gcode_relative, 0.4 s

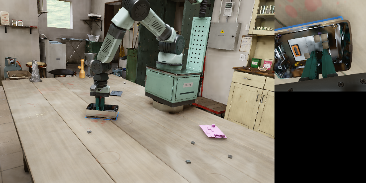R 425 -78 29, 0 0 -100, 80 -60 0, 14. Camera 884 850 420, -58 -77 -27, -81 58 8

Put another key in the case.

G91 G1 X0.0 Y0.0 Z0.0 A0.0 B0.0 C0.0 S28.9
